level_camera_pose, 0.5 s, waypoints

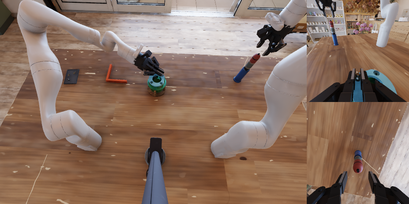R 537 539 570, 0 100 0, -21 0 98, 50. L 34 675 532, 87 34 -37, -39 0 -92, 11. Camera 806, 0 89 45, 100 0 0
R634635392500600500479500598050 L508669383587534463461500408011

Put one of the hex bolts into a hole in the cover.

L508669383587534463461500408000
